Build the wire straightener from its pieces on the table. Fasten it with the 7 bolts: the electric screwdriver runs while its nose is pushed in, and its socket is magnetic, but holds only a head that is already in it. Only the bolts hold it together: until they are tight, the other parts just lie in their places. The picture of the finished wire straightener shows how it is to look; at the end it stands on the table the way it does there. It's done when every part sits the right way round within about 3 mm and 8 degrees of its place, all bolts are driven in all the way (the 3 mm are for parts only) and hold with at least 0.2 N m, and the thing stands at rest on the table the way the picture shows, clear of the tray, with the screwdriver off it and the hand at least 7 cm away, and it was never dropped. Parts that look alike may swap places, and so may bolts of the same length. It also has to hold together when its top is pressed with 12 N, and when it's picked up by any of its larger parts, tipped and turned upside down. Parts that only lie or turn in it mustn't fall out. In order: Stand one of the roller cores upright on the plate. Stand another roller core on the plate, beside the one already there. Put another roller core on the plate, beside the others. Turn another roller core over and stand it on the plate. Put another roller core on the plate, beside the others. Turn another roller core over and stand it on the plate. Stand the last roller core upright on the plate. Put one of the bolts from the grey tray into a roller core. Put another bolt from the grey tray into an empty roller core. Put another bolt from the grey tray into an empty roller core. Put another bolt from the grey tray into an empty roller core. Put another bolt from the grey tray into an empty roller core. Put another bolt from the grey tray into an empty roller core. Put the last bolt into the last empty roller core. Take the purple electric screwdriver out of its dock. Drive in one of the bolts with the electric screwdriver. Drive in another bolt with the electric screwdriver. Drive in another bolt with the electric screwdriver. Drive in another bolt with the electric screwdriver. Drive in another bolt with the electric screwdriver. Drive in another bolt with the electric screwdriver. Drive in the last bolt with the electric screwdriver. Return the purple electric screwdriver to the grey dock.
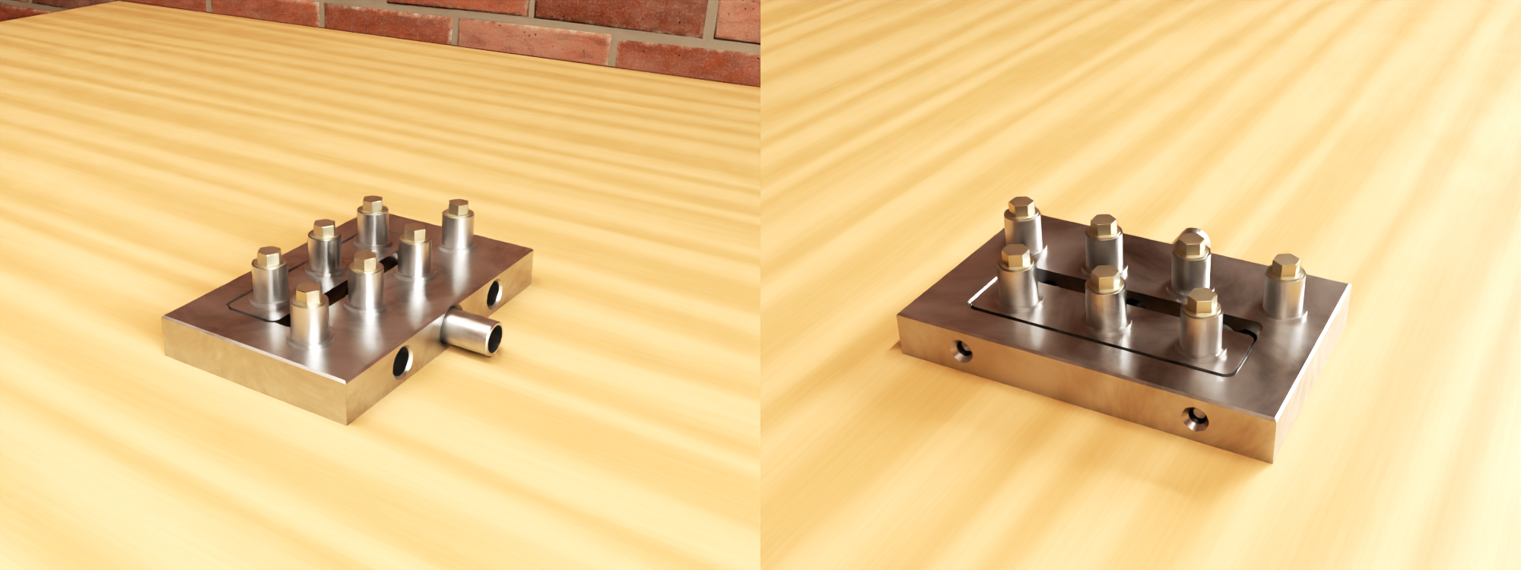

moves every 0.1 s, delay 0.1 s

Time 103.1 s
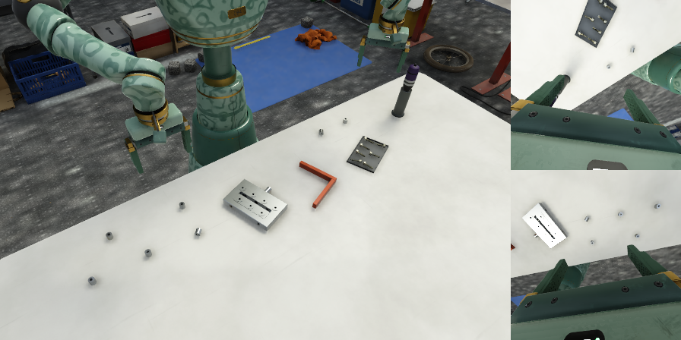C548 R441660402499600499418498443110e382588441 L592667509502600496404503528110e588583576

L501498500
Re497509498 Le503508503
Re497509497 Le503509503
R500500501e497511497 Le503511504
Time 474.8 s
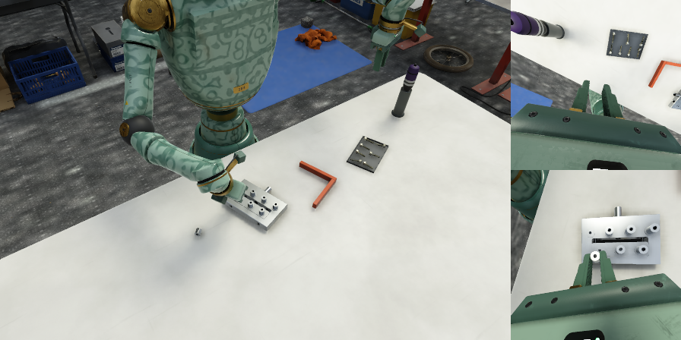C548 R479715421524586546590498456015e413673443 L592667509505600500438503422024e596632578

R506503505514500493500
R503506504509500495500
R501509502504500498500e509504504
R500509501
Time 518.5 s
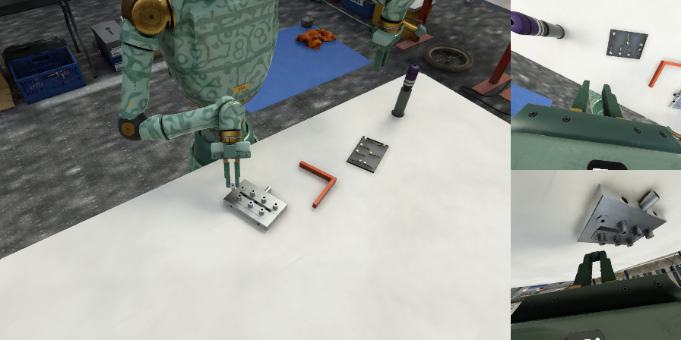C548 R477713425506570429600495503015e404684461 L592667509505600500438503422024e596632578

R511504515483499503500
R510506514484499503500
R509509512487499502500
R506510507492500501500
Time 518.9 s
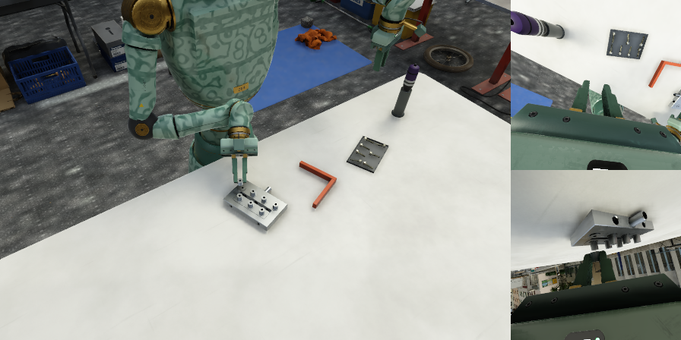C548 R482715431505551414600500506015e410687465 L592667509505600500438503422024e596632578

R502510502497500500500
R500508500
R499505500
hold
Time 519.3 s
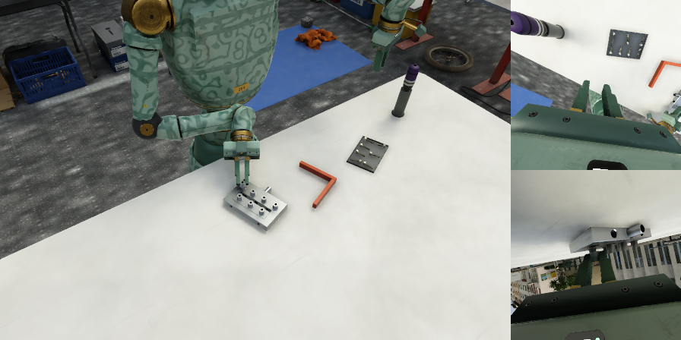C548 R483719433505547412600501506015e412688467 L592667509505600500438503422024e596632578

R500501500
hold
hold
hold
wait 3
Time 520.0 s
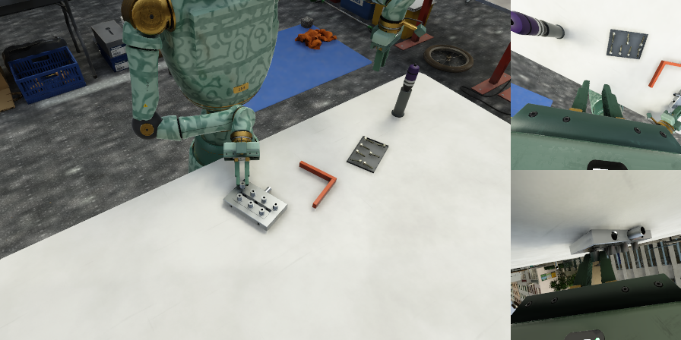C548 R483720433505547412600501506015e412688467 L592667509505600500438503422024e596632578

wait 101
R500501500
R500502500
R500502500
R500502500
hold
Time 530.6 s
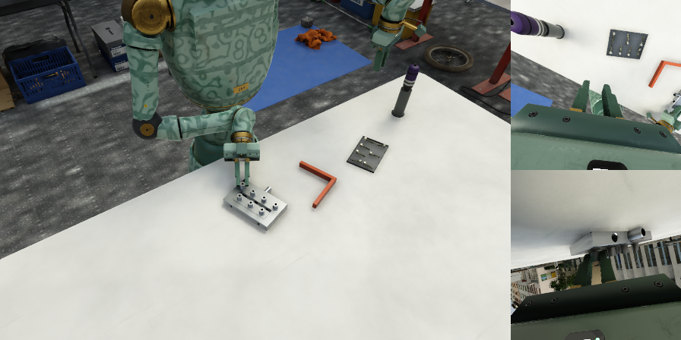C548 R483721432505547412600501506015e412688467 L592667509505600500438503422024e596632578

hold
R499500501500500500514
R499500501500500500509
hold
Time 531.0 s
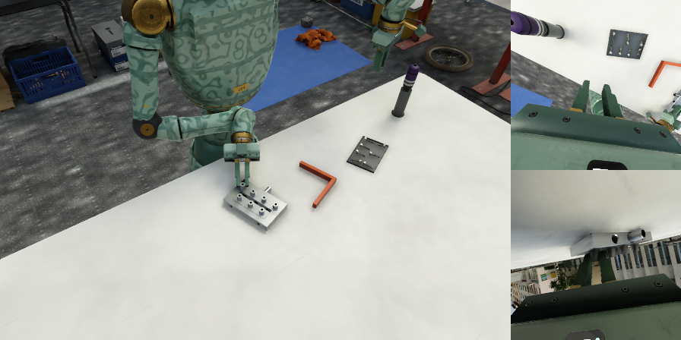C548 R483721432505547412600501506021e412688467 L592667509505600500438503422024e596632578

R500500500
hold
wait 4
Re495508522
hold
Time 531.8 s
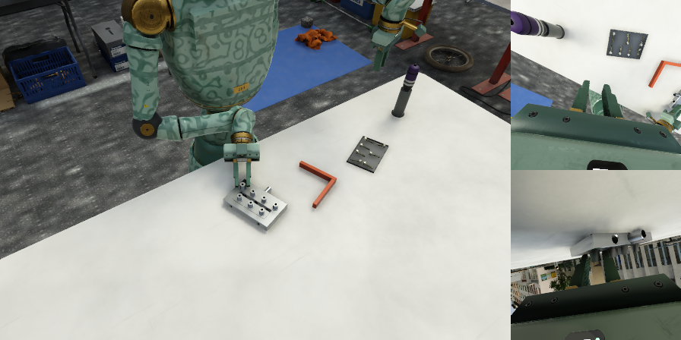C548 R484721432505547412600501506024e412688467 L592667509505600500438503422024e596632578

hold
hold
hold
hold
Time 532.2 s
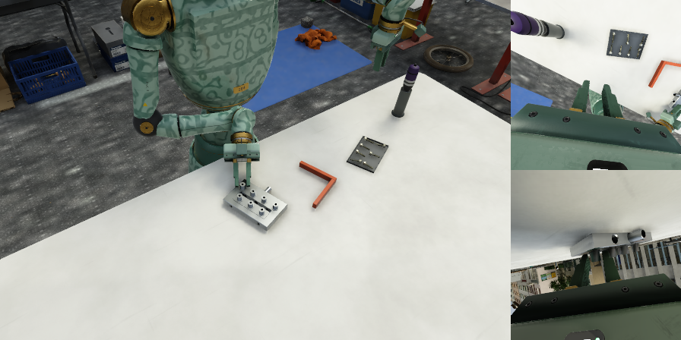C548 R483721432505547412600501506024e411690472 L592667509505600500438503422024e596632578

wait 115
R500497500
R500489500
R501481497
R505475486502500500500
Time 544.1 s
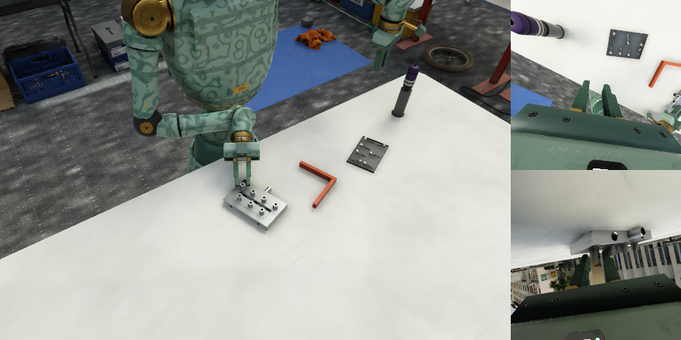C548 R484719432505547412600501506024e411690472 L592667509505600500438503422024e596632578

R509473472504500500500
R512477462506500500500 L500500500
R514481456508500500500
R512483454509499501500e515486470
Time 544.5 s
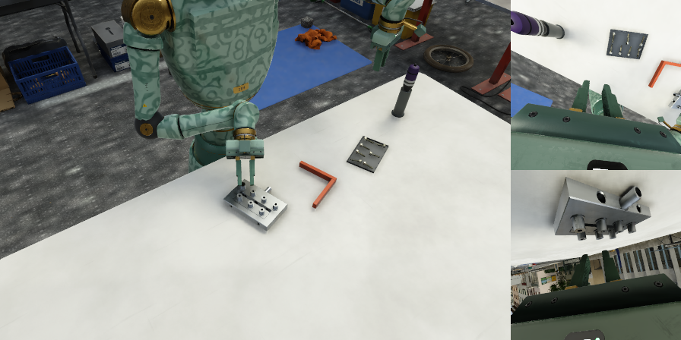C548 R487708421505552415600501506024e414688466 L592667509505600500438503422024e596632578

R508483454511499501500
R501482455514500500500
R494482459516500500500
R485482468517500500500
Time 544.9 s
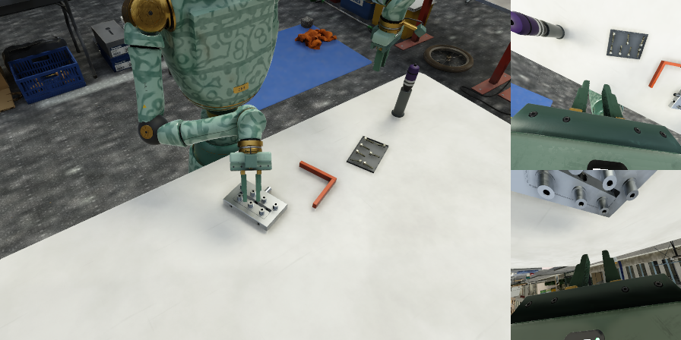C548 R490701401504566425600501506024e421682454 L592667509505600500438503422024e596632578

R476483479518500500500
R468484490518500501500
R463485500518500501500
R459486507518500501500e497502502
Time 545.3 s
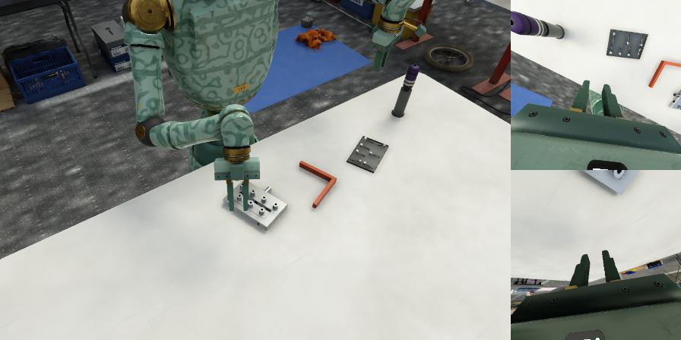C548 R481694391504584445600499506024e421678449 L592667509505600500438503422024e596632578

R457487510518501501500e486495493
R458487509517501501500e462478476
R459488508517500501500e442459466
R460489506518500502500e440449468
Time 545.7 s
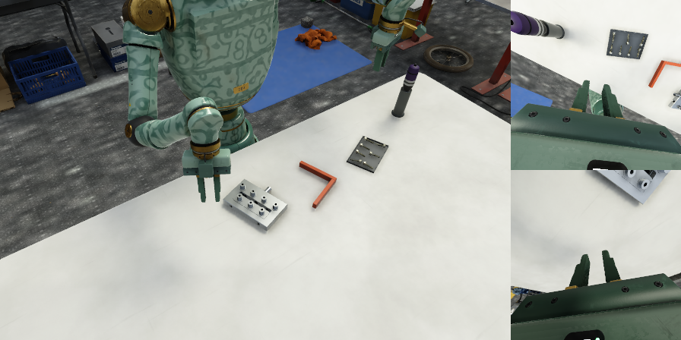C548 R463688394504595469600498506024e412675445 L592668509505600500438503422024e596632578

R462488502518501502500e452450476
R470489498516501501500e468460484
R480492495512501500500e482470489
R489496495507501500500
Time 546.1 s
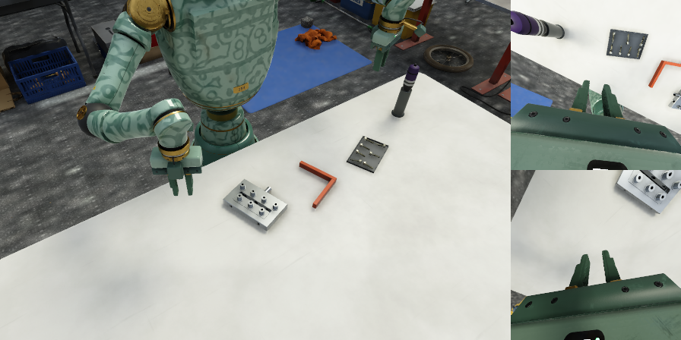C548 R447683395502600493600498506024e391655435 L592667509505600500438503422024e596632578

hold
hold
hold
hold
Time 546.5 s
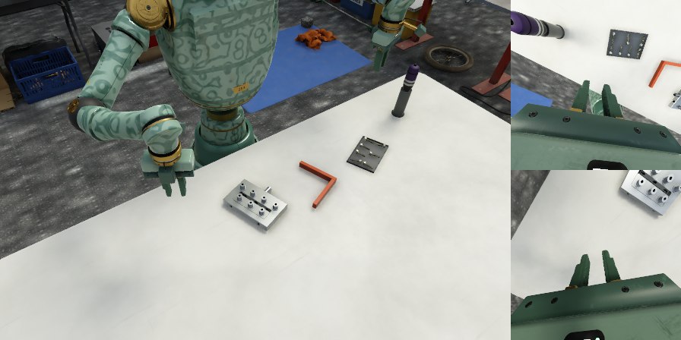C548 R445682394502600499600498505024e389651433 L592667509505600500438503422024e596632578

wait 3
B500501500
B501506502
R500499501 B502513505
B502521507
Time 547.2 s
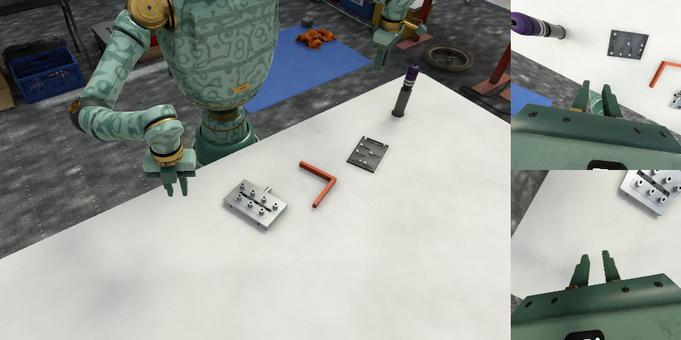C548 R447682395503600500600497505024e391651434 L593667510505600501438504422024e597632579

B503528509
B505535511
B505542514
B505547516
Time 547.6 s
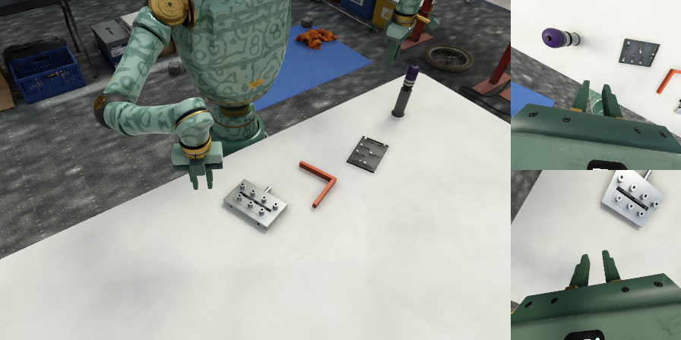C548 R463682401503600500600497509024e404651437 L606667521505600501440504420024e606632588

B506552517
B507557519
B507560520
B507561520
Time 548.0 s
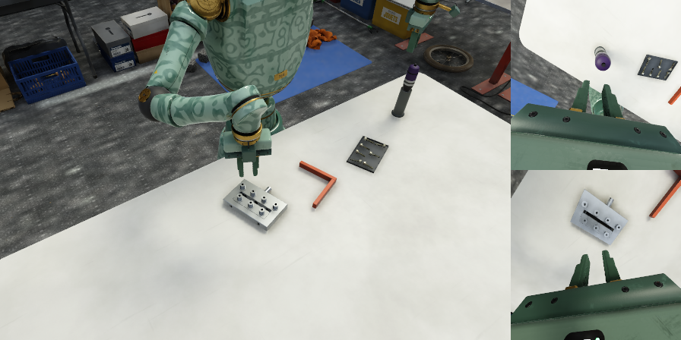C548 R493682412503600500599498514024e430651445 L629667540505600501445503417024e624632606

B507563521
B507564521
B507563521
B507561520
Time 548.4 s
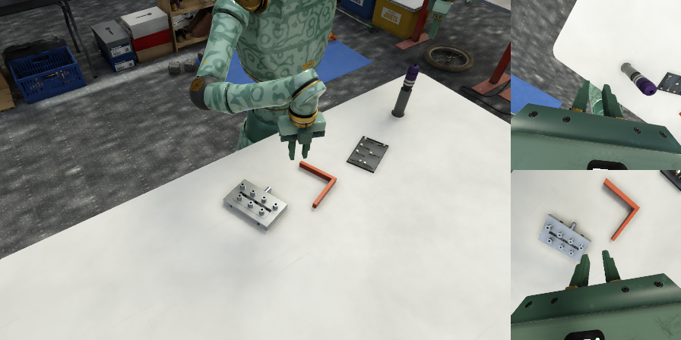C548 R526682428502600500598498520024e461651456 L654667564505600501450503413024e644632630

B507559519
B506555518
B505550517
B505546515
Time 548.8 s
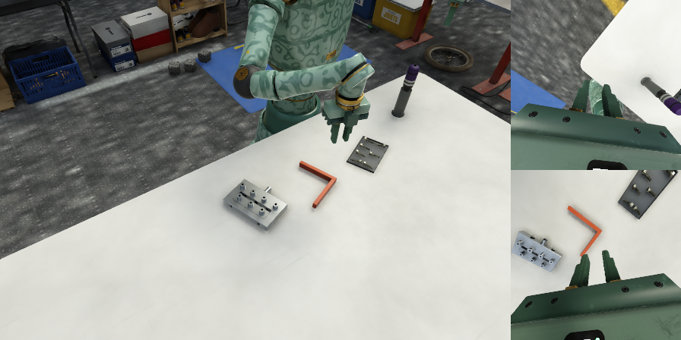C548 R555682444502600500597498526024e490651468 L675668587505600501456503410024e662632652

B505539513
B504533511
B503526509
B503518506
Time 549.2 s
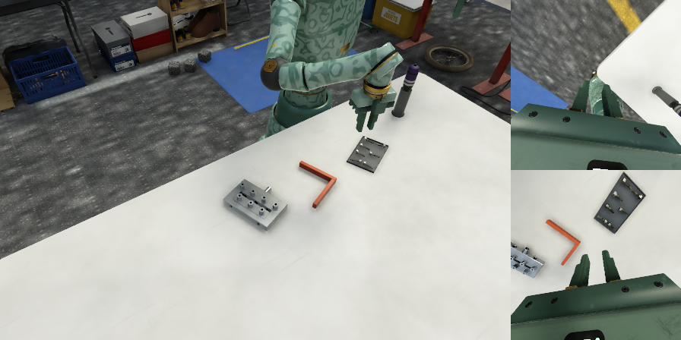C548 R574682455502600500595498530024e509651478 L688668603505600501459503409024e673632669

B502510503
hold
hold
hold
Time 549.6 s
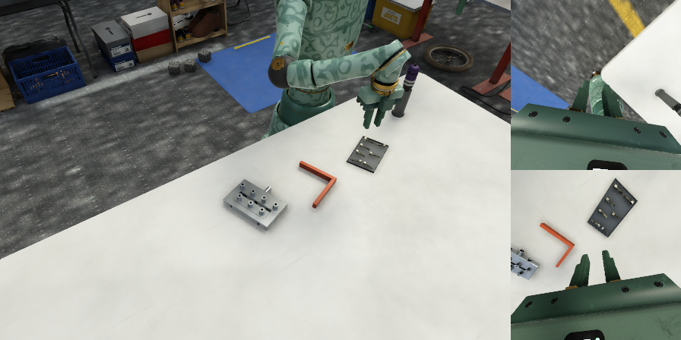C548 R578682457502600500595498531024e514651481 L691668606505600502460503408024e676632674

hold
hold
hold
hold
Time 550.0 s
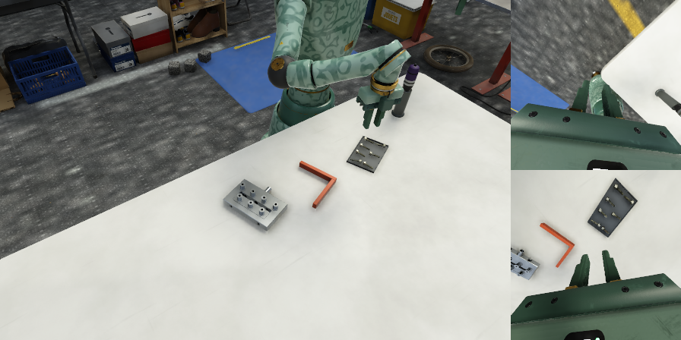C548 R578682457502600500595498531024e514651481 L690668606505600502460503408024e676632674

hold
hold
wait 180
R500500501500502501500
R500502501501506501500e498492496
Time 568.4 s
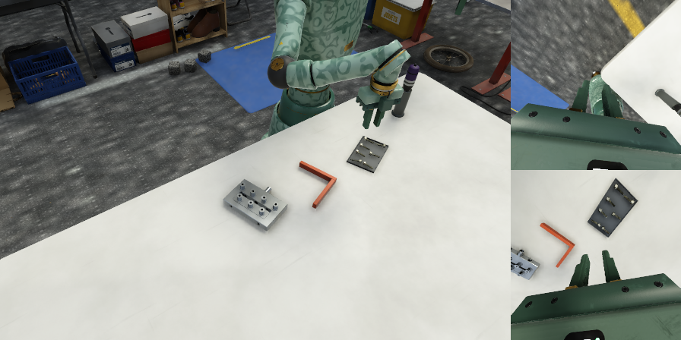C548 R578682457502600500595498531024e514651481 L690667606505600502460503408024e676632674

R499504501501511502500
R499505501501515504500
R500506503501516504500
R500506503501517504500
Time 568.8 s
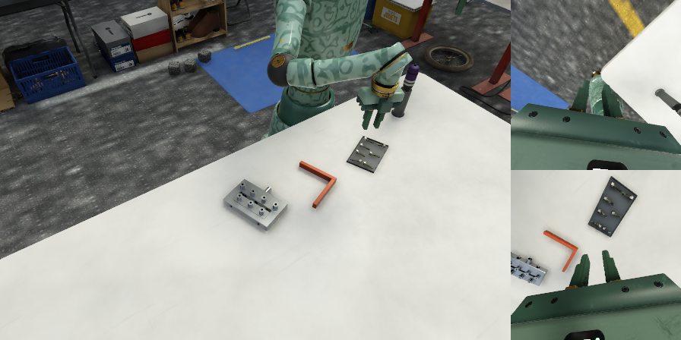C548 R577683458499600501599501515024e514648479 L690667606505600502460503408024e676632674

R500506502501517505500
R500506502501517505500
R500506502501517505500
R500506502500517505500
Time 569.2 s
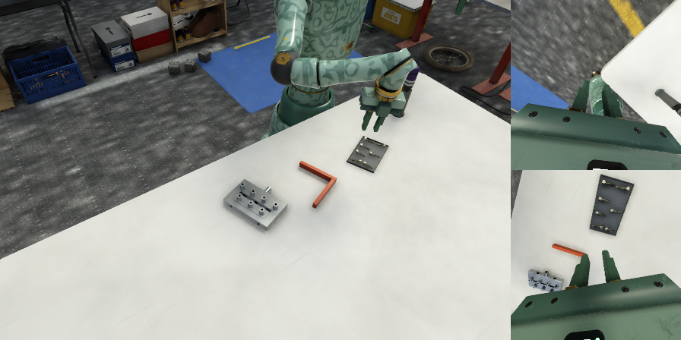C548 R578686459492600504599508489024e516646478 L690667606505600502460503408024e676632674

R500506502499517505500
R500506503499517505500
R501506503499517505500
R501506502499517505500
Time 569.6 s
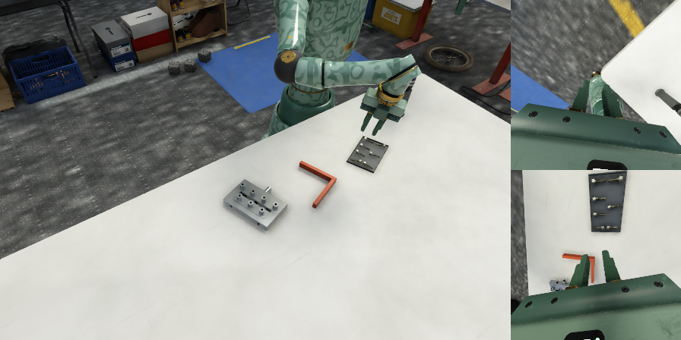C548 R578689460485599507592516463024e519644477 L690667606505600502460503408024e676632674

R500506503499516506500
R500506503499516506500
R500506502498517506500
R500507502498517506500
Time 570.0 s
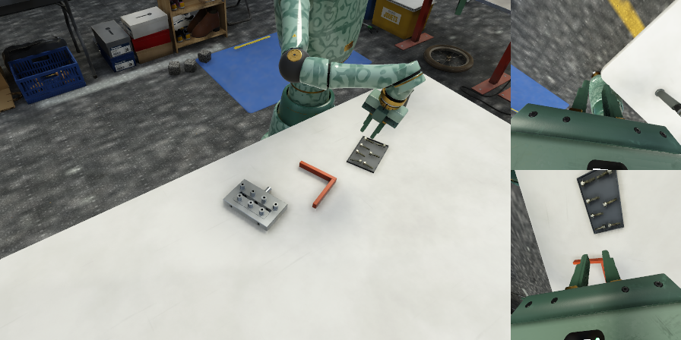C548 R578692461479597510578523441024e522642476 L690667606505600502460503408024e676632674

R500507503498516506500
R500506503497516506500e507502501
R500506502497516506500
R500507502497516507500
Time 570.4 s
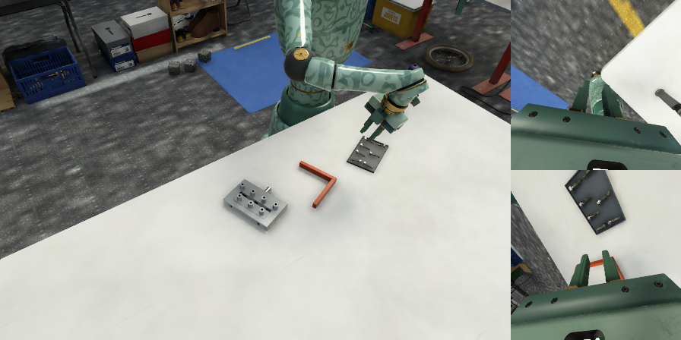C548 R578695463472595512557527423024e525642475 L690667606505600502460503409024e676632674

R500507502496516507500
R500508503496516507500
R500508503496516506500
R500508502496516507500
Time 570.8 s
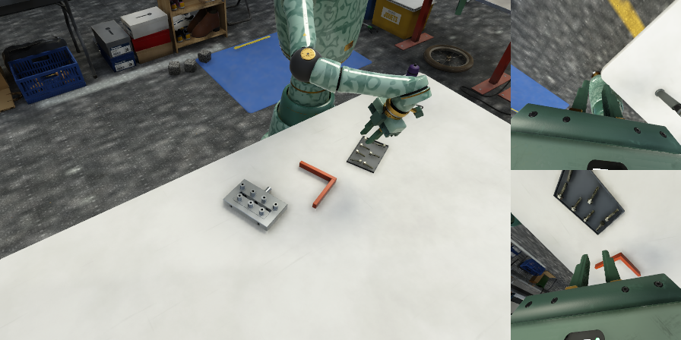C548 R579699464466593515533527410024e529641475 L690667606505600502460503408024e676632674

R500508501495515507500
R500509502495515507500
R500510503495515507500
R500509502495515507500
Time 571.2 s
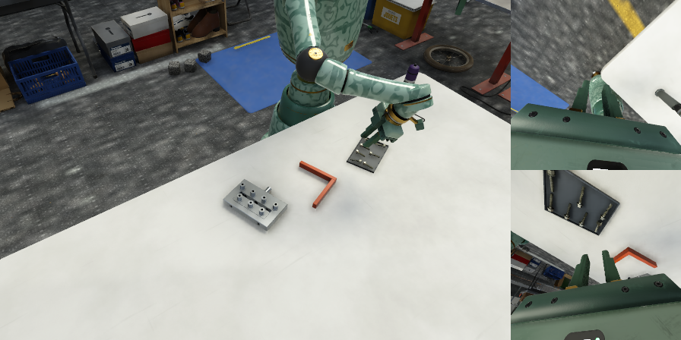C548 R579703465460590518508523403024e534641476 L690667606505600502460503409024e676632674

R500510502494515508500
R500512502494515508500
R500514503494515508500
R499515503494515508500
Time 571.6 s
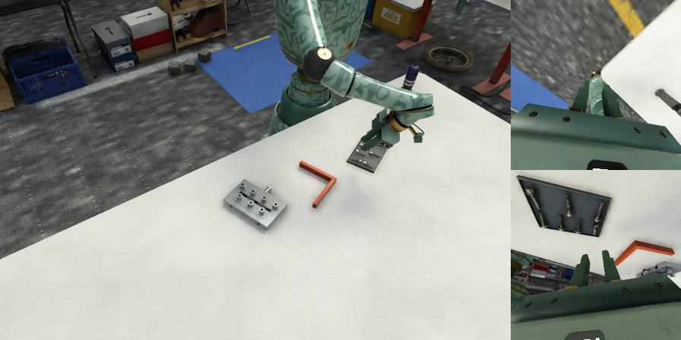C548 R579708466453586521482514403024e539642476 L690667606505600502460503408024e676632674

R500519502494513507500
R500524501494512506500
R500524501496508505500
R500519501498503502500
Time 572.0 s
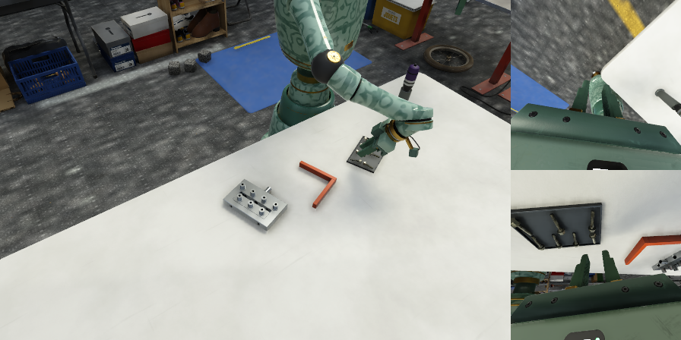C548 R579717466448582524461502408024e545646479 L690667606505600502460503408024e676632674

R500512501
hold
R499501500
R499500500
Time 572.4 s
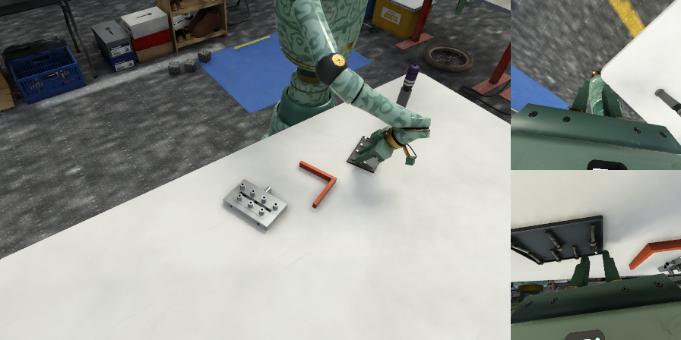C548 R580722467447582524458500409024e548649482 L690667606505600502460503409024e676632674

hold
hold
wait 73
R500500500
R500503500
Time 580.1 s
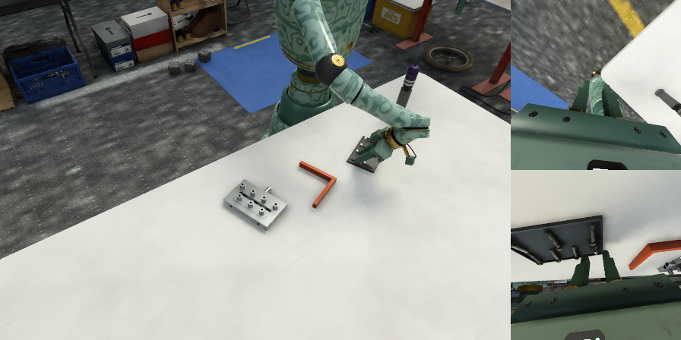C548 R580723467447582524459500409024e548649482 L690667606505600502460503408024e676632674

R500506501
R500508501
R500507500
R500504500
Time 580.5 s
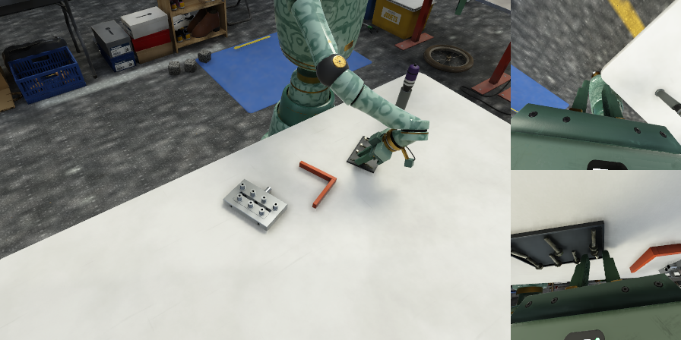C548 R580725467447582524459500409024e549650483 L690667606505600502460503408024e676632674

hold
hold
R500500500500500500476
hold
hold
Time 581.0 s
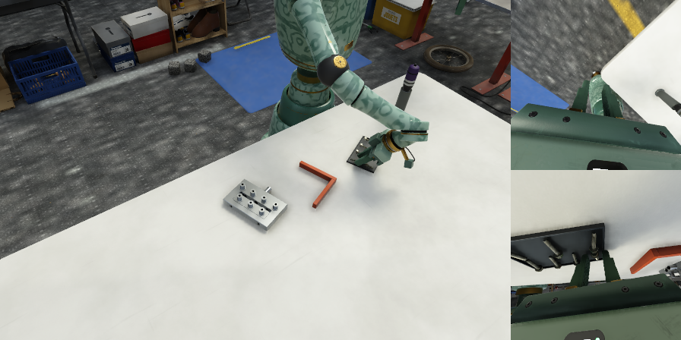C548 R580726467447582524459500409014e550651483 L690667606505600502460503408024e676632674

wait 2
R500496500
R500493500
R499492500
R499492501
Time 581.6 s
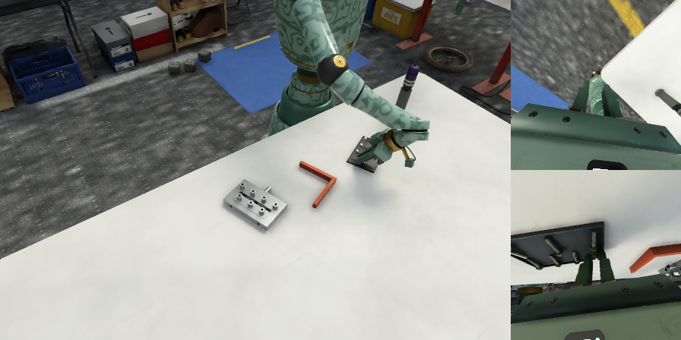C548 R580725467447582524459500409014e549650483 L690667606505600502460503408024e676632674

hold
hold
hold
hold
